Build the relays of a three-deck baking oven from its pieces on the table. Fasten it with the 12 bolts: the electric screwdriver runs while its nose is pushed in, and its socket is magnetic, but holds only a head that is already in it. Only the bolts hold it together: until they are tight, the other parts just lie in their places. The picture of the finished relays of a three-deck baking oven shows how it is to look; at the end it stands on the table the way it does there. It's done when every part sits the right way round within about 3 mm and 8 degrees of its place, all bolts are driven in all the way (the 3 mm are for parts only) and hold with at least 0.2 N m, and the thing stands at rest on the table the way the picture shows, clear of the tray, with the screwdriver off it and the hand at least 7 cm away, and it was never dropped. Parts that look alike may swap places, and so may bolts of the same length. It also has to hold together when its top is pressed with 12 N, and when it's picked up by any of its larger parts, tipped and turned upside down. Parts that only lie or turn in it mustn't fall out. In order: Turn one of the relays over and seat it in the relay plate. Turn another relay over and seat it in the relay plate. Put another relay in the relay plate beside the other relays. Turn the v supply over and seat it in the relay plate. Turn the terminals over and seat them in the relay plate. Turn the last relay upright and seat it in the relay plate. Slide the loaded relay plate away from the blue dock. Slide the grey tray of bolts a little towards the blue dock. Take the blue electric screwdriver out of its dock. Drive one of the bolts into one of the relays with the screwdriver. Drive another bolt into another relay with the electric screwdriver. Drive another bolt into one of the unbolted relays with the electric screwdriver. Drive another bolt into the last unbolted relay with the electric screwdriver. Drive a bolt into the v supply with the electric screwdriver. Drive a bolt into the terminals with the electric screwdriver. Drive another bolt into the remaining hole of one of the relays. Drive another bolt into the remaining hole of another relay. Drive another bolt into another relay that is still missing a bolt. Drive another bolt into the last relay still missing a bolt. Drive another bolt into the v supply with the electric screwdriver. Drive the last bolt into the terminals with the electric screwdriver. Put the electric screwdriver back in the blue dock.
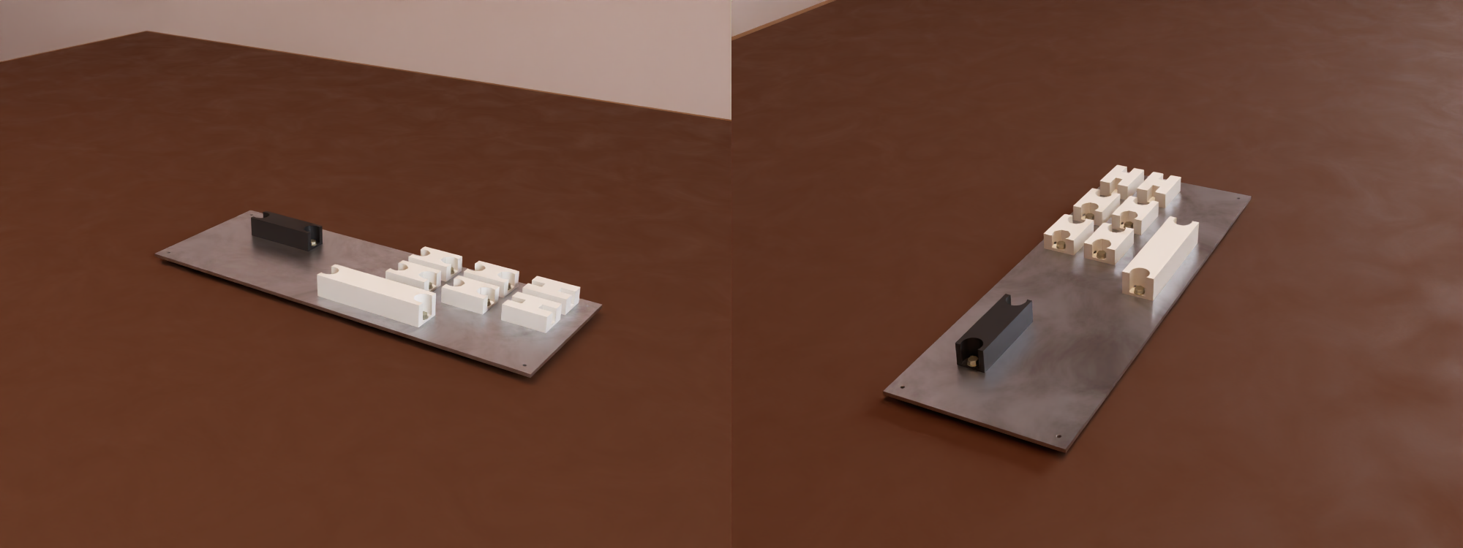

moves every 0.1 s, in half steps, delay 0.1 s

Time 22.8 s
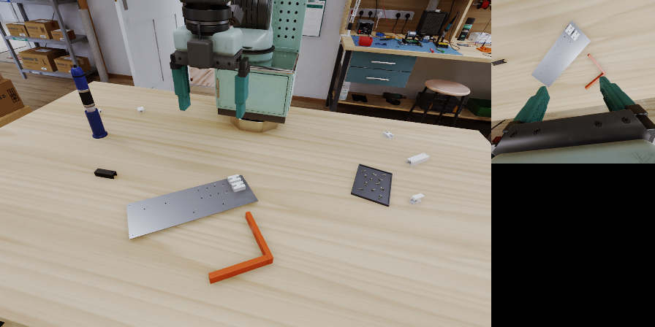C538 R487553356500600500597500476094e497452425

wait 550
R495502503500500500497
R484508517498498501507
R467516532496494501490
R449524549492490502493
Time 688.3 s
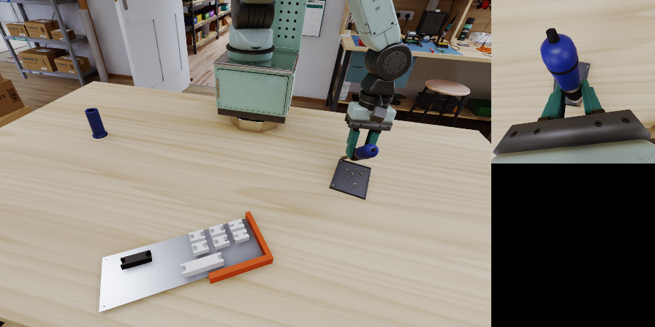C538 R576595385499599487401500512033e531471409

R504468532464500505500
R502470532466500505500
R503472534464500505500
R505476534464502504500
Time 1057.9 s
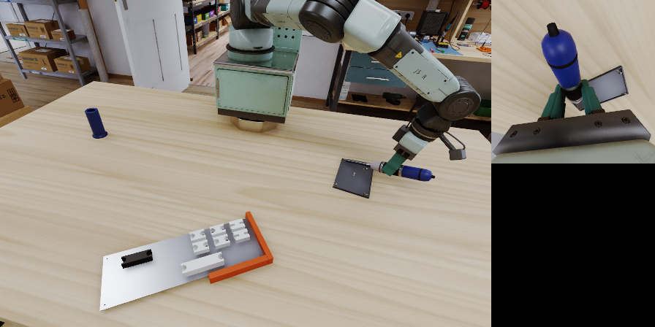C538 R605611390485598515429500430033e543515395

R499500502
R497502503
hold
R499502502
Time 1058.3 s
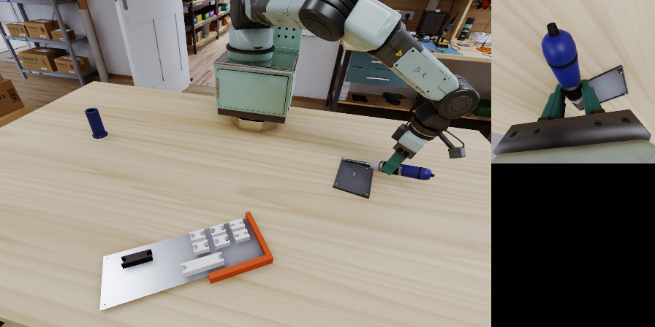C538 R605611390485598514429499429033e543514395

R497502503
R495502505
R493502506
hold
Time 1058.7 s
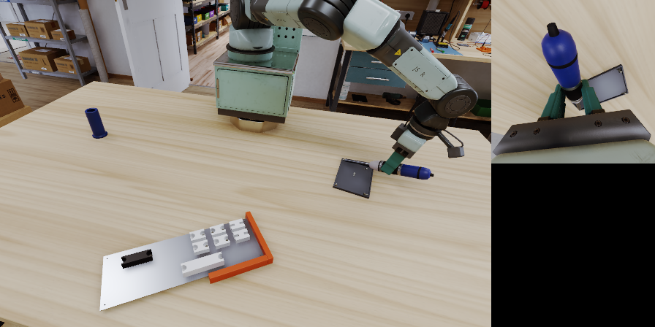C538 R604610390485598514429499430033e542514395

hold
R495504505
hold
hold
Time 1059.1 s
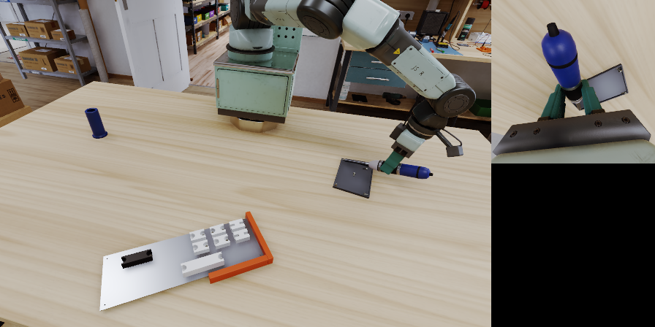C538 R604610391486598514429499430033e542513395

R497504505
R500500500
R507494494
R509480494
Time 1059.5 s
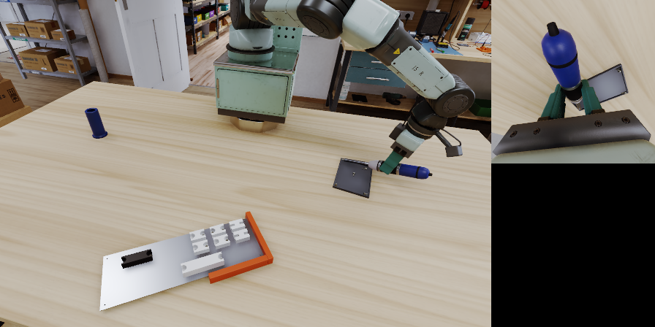C538 R604610391486598514429499430033e542513395

R508464492
R505464495
R501480498
hold
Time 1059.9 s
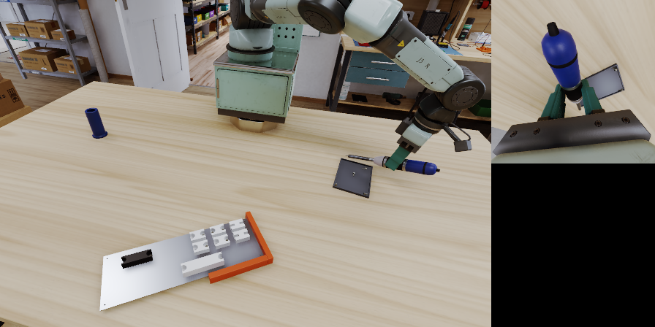C538 R605605389486598514429500430033e542511395

hold
hold
hold
hold
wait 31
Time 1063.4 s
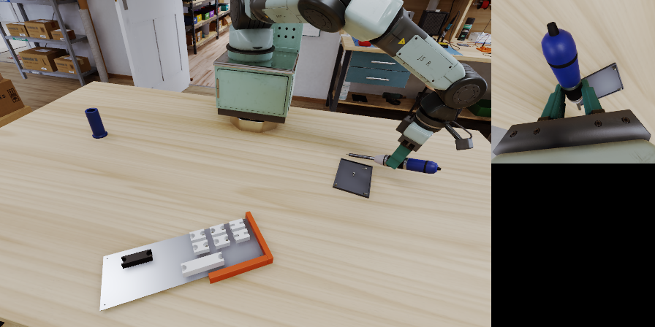C538 R605604389486598514429500430033e542510395

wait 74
R499498498
R490496486499504498500
R478492473497510497500
R462486450492518494500
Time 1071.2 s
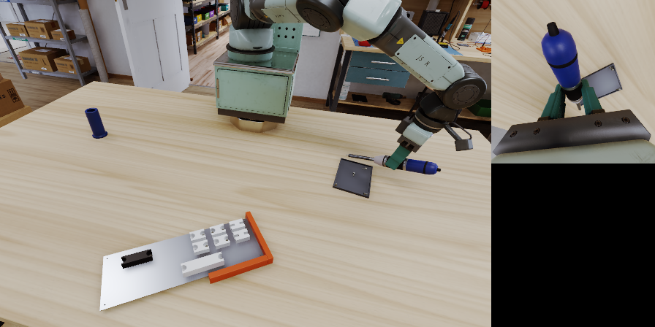C538 R604604387487598514427500432033e541510395

R449482433490526492500
R438478421487530491500
R436478422487530491500
R431478421485532492500
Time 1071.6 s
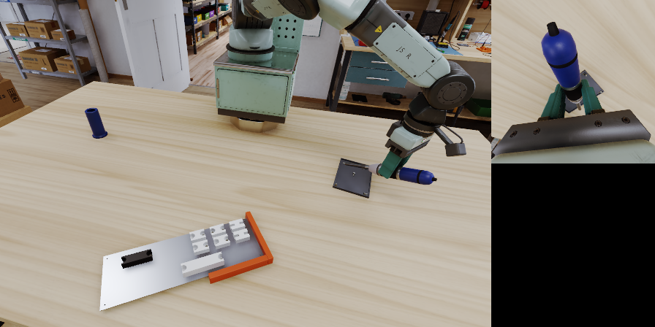C538 R592601373495600507415500447033e529504392

R429478420483532492500e433474497
R430478424484532494500
R428478426482534494500
R431480434482532496500
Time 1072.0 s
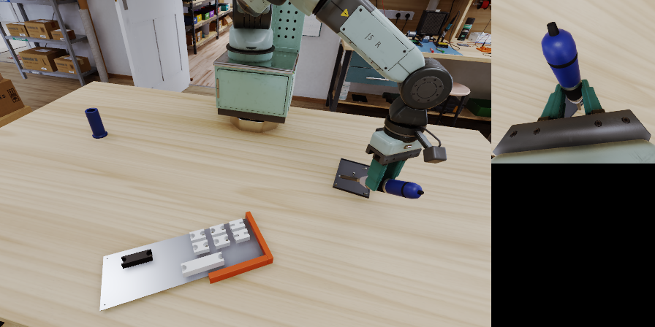C538 R577596355501600496405500470033e515499391

R429480436482532496500
R433478441483532498500
R432480446483532498500
R433482452482532501500
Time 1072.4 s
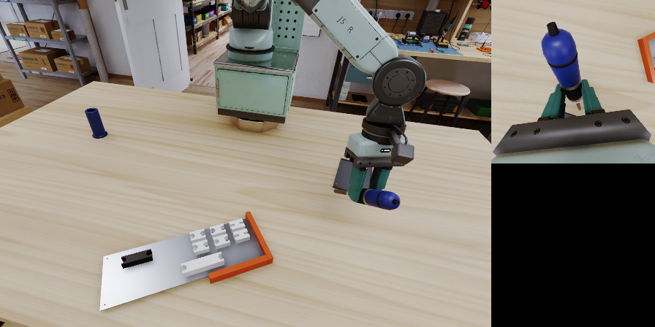C538 R562592342501598482400500494033e506492393

R433482458482532503500
R434482462482532503500e487476512
R435482468482532503500
R435482474483532505500
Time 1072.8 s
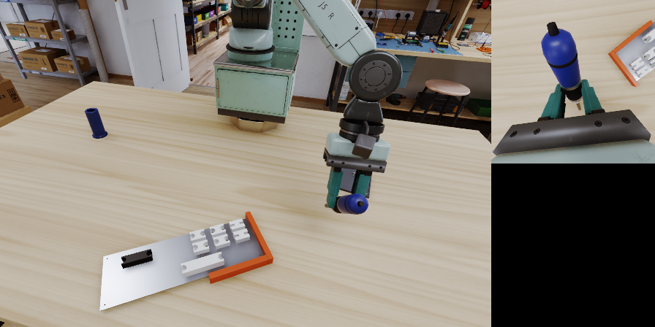C538 R547589333494595470402500519033e503486396

R436482478483532505500
R440484483483532507500
R441484487484532509500
R442484491486534508500
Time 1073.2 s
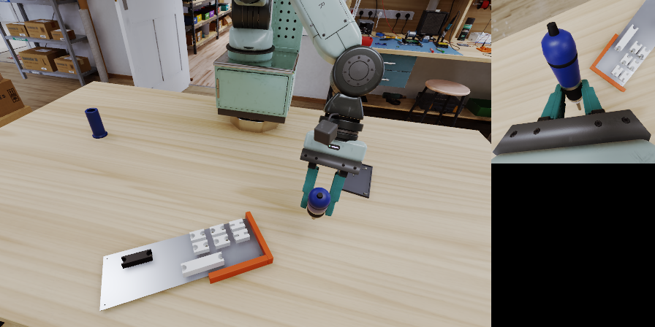C538 R533586328482590460410500543033e503481399

R442484493486534510500
R446484498487532512500
R447486502485532512500
R448488506487532512500e510500499
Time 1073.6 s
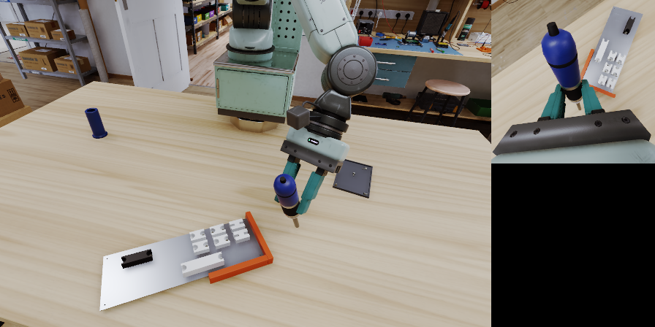C538 R521583327465583458423500564033e507478400

R449488510487532514500
R449490512489534513500
R453490510490532515500
R454492512492532515500
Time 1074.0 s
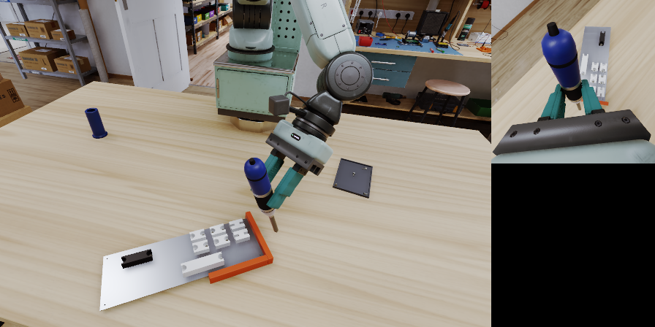C538 R510580328447575461441501581033e509478400

R456492514492532515500
R457490511492534517500
R459490511492534517500
R459492509494532518500
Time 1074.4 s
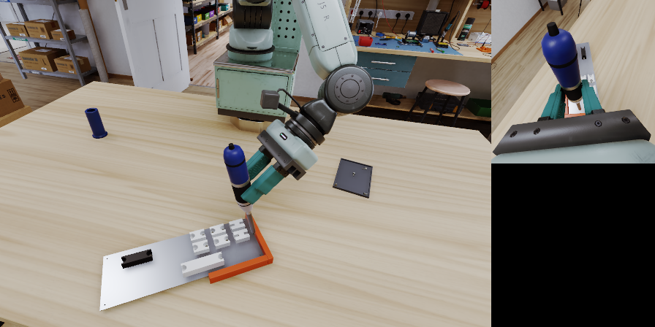C538 R500579331430566472463500593033e513482399

R460494505496532518500
R463496502496532518500
R465498501496530518500
R473508501498524515500
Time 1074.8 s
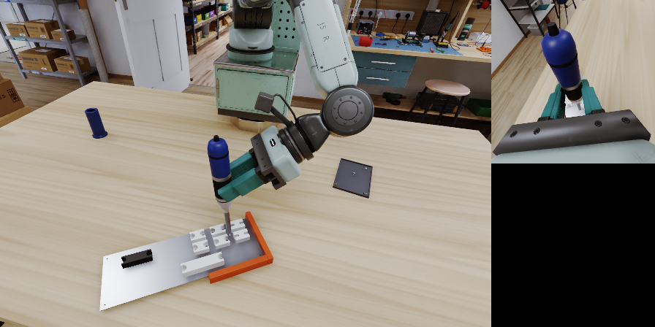C538 R492578332417555489487500599033e516489395

R479520499499518511500
R491516498
R498506499501502502500
hold
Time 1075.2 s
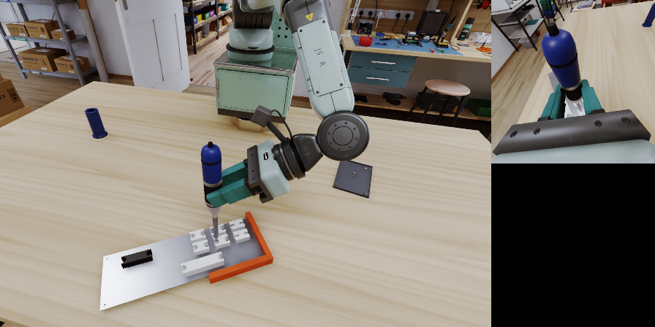C538 R488581332414550498498501600033e517499392

R500498500
hold
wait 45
R500502500
R500506500
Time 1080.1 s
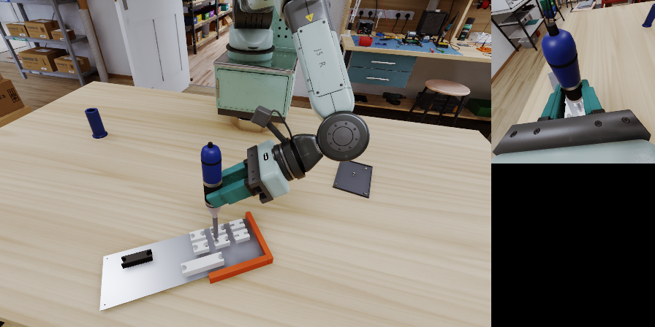C538 R488581332414550498498500600033e517499392

R500508500
R500510500
R501510502
R501508502
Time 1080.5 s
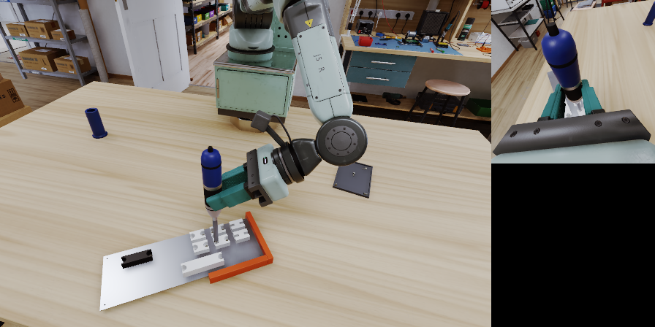C538 R488583332414550498498500600033e517500391

R500506500
R500506500
R500504500
R502504499
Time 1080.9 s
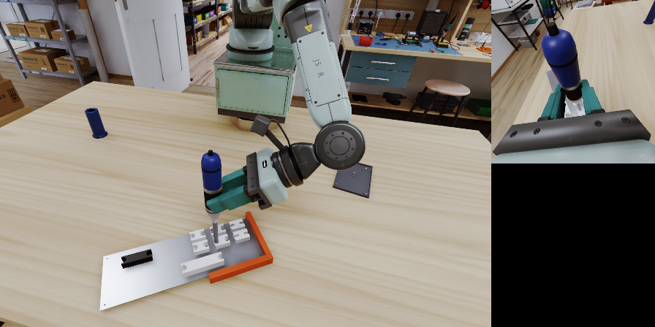C538 R488585332413550498498500600033e518501391

R502504499
R500506500
hold
hold
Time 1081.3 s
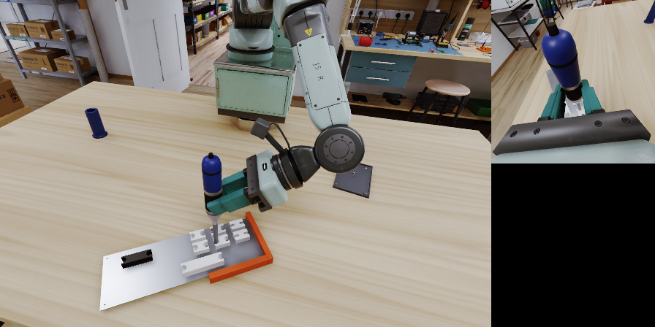C538 R488586332413550498498500600033e518503391

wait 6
R502500499
R502502499
R502504499
R500506500
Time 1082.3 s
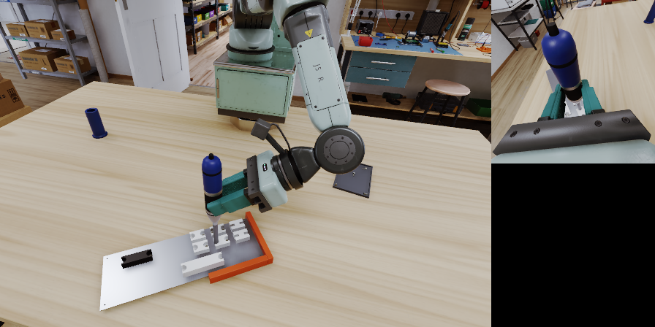C538 R488586332413550498498500600033e518503391

R500508500
R500508500
R500508500
hold
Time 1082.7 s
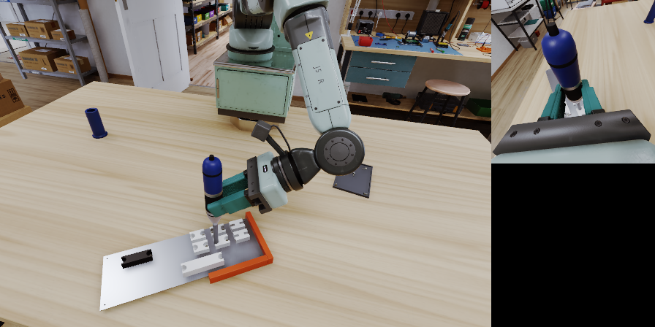C538 R488587332413549498498500600033e518504390

hold
hold
hold
R500508500
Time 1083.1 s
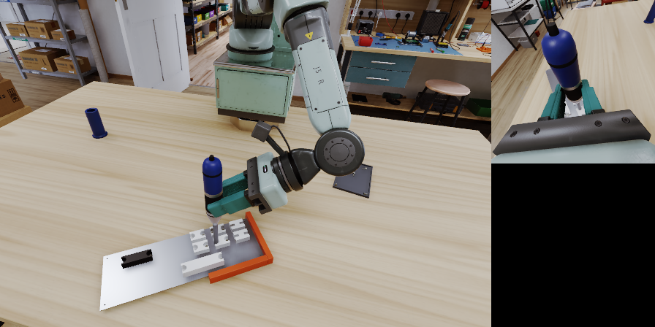C538 R488587332413549498498500600033e518504390

hold
hold
hold
hold
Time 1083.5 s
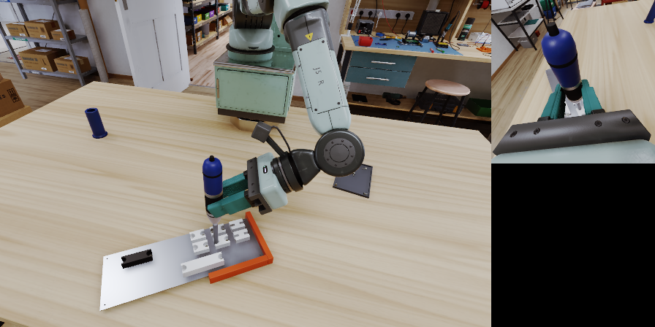C538 R488587332413549498498500600033e518504390

hold
hold
hold
R500508500
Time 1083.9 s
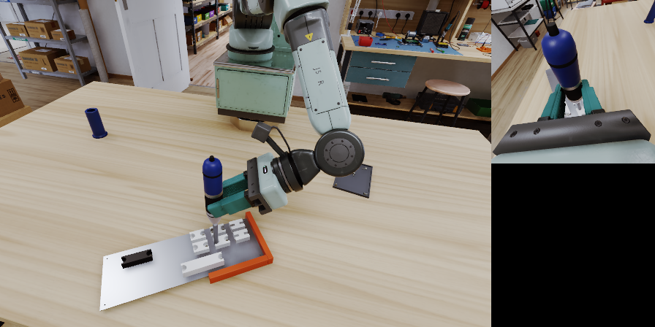C538 R488587332413549498498500600033e518504390

hold
hold
hold
hold
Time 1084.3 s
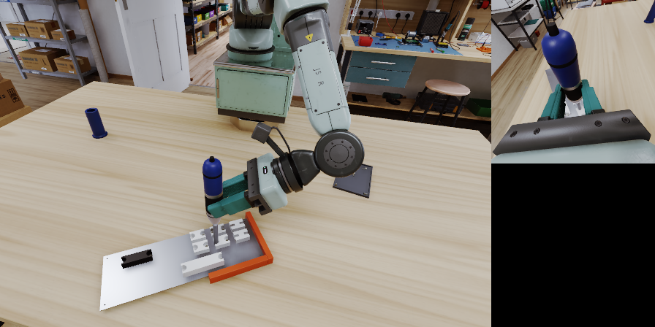C538 R488588332413549498498500600033e518504390

hold
hold
R500508500
hold
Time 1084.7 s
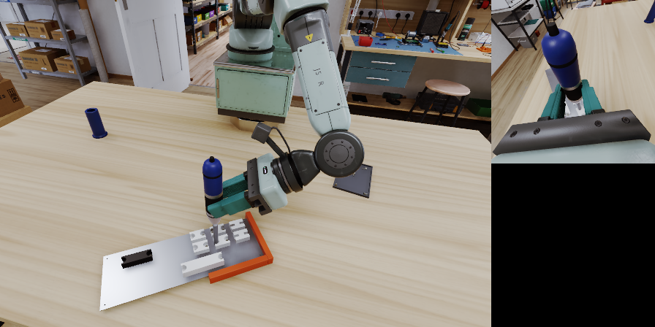C538 R488588332413549498498500600033e518504390

hold
hold
hold
hold
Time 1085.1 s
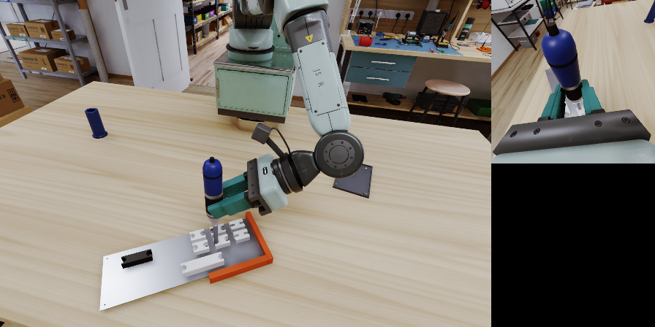C538 R488588332413549498498500600033e518505390

hold
hold
hold
hold
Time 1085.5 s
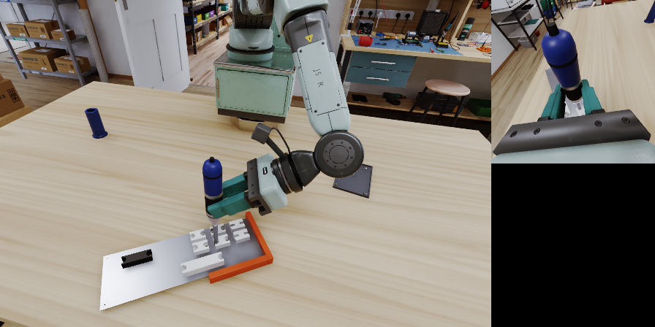C538 R488588332413549498498500600033e518504390

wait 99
R496502499499500496500
R491496496501500489500
R480496493505500480500e457480501
R470502489507500473500
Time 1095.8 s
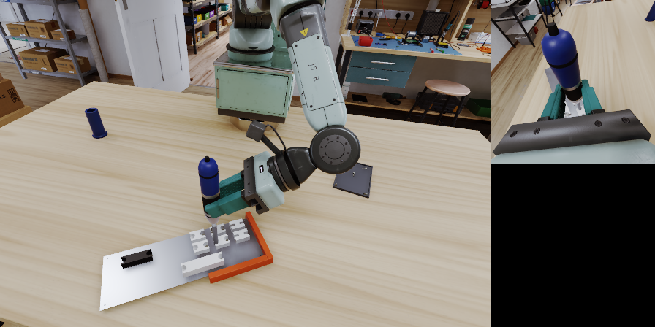C538 R486587332416554499498499600033e517503390

R465506486510500468500
R465508485512500468500
R465510486510500468500
R468510488510500468500
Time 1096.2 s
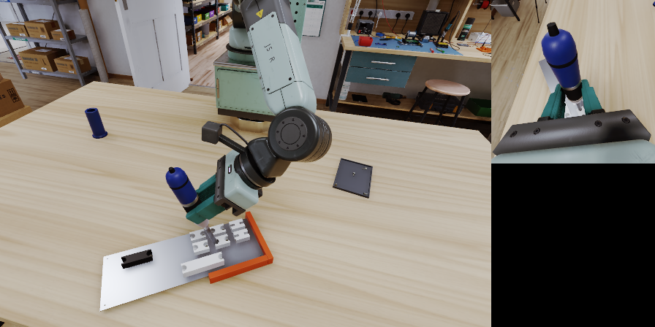C538 R480588329429570504497491600033e503500391

R470508487507500473500
R477500490506500482500
R477482490503500489500
R481468491
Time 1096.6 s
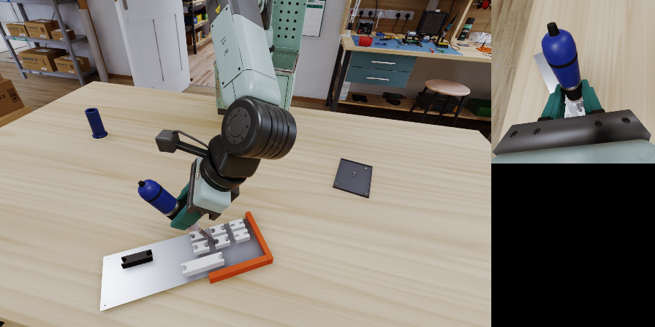C538 R473590326445583510494484599033e493502391

R518468497496496501500
R563478504496492507500
R591484507495490512500
R600490509495490512500e558484499
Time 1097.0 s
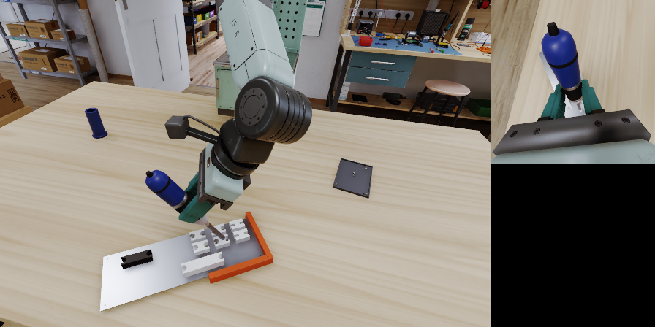C538 R480585326444583506491486599033e495498392

R606494509495488512500
R603494512495488512500
R604494516493490512500
R604494518492490510500
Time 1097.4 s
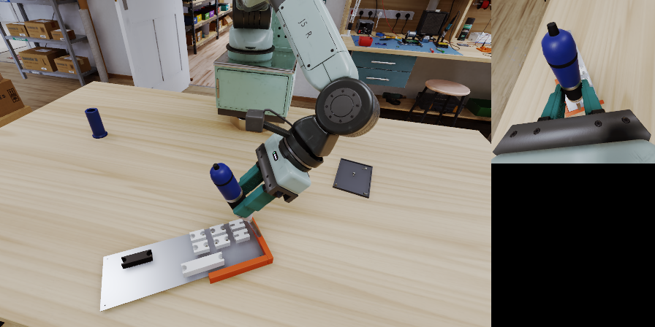C538 R502583329437577497483490598033e508495392

R603494522494488510500
R598494527495488512500
R596494532495488512500
R599496538492488510500e562500515
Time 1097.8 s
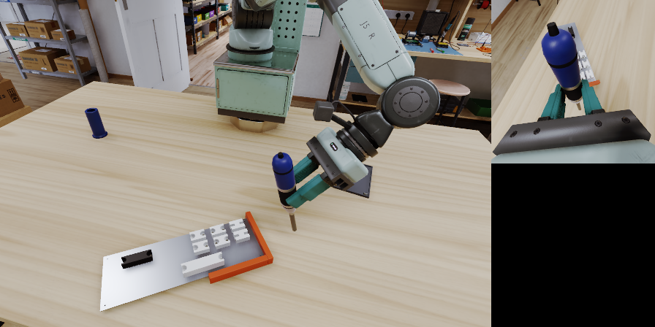C538 R524582334431571488475493597033e524493395

R595496539492490510500
R595498545494490510500
R593498547494488510500
R590498550492488510500
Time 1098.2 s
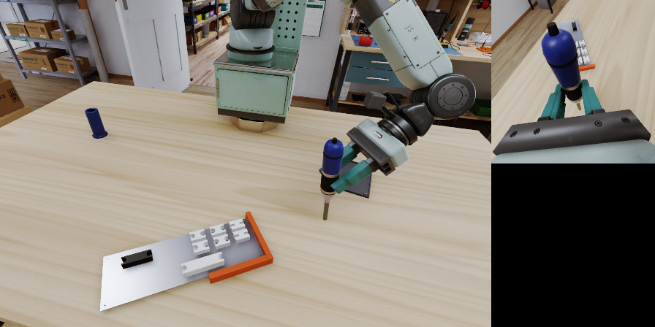C538 R545582343428565478468496595033e538494399

R589498555492488510500
R583498554494488510500
R583498556494488508500
R582498559492490508500
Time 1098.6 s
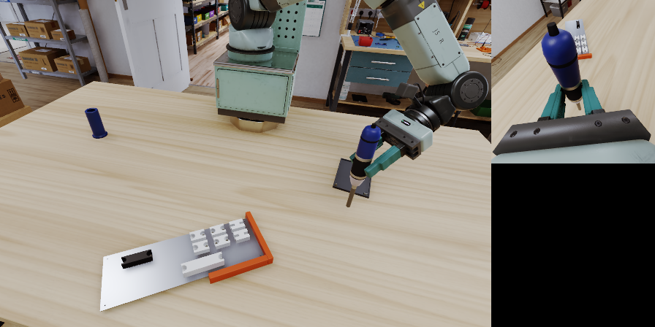C538 R564582355425559468459498591033e552495405

R581498561492490510500
R581500563494490510500e557526536
R565510549494492508500
R546520531495494505500
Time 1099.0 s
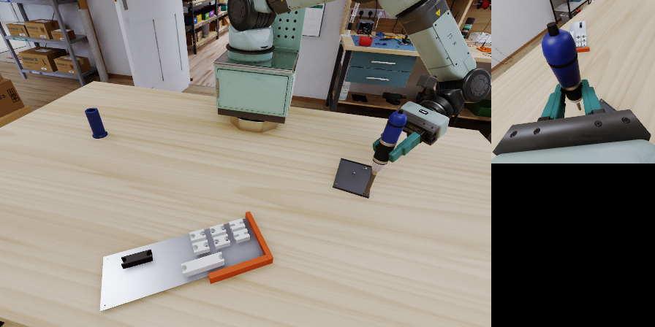C538 R582582368425552460453500588033e565499413

R523516515499496502500
R508506506500498500500
R500498500
hold
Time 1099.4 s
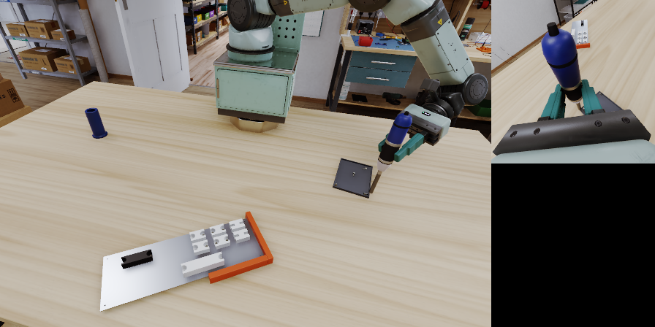C538 R586585372425550457450500587033e570503416

hold
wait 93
R498502501
R491510498
R487518497
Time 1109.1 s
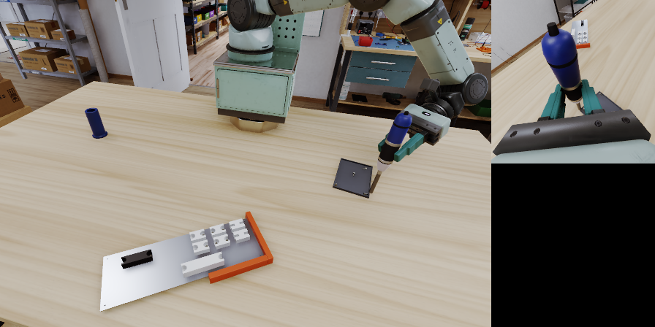C538 R586585371425550457450500587033e570503416

R492516500
R497510505
R498504507
R498500509
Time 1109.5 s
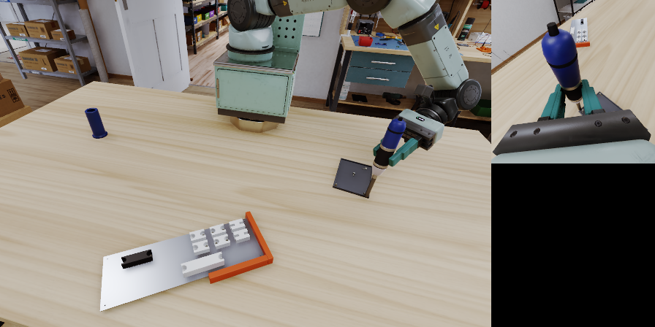C538 R584588371425550457450500587033e570505416

R499500511
R499500511
R499500511
R501500510
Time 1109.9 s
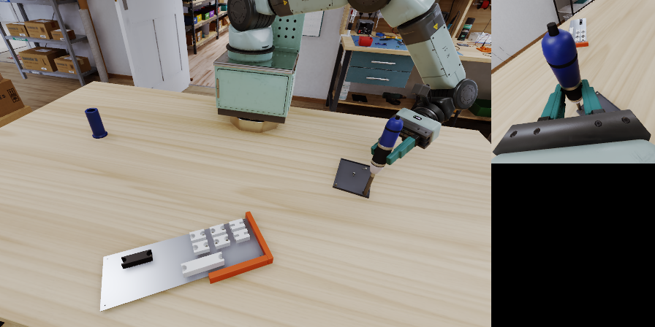C538 R584588373425550457450500587033e570504416

R503500512
R505498509
R506498509
R506498507
